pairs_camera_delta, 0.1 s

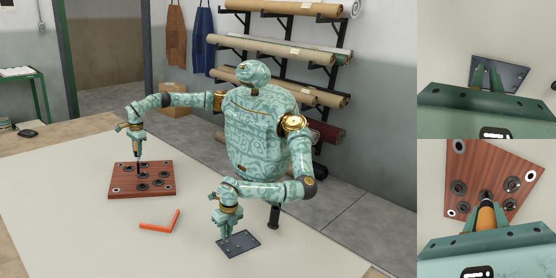R -344 62 1518, -4 91 41, -66 -34 67, 31. L 68 366 1199, -3 91 42, 86 -19 48, 15. Base. Camera 863, 4 -91 -42

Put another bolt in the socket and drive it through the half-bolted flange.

R: position x=+1 y=-1 z=-1 rotation rx=-0.1 ry=-0.1 rz=+0.2 grip=-31 | L: position x=+0 y=+0 z=+0
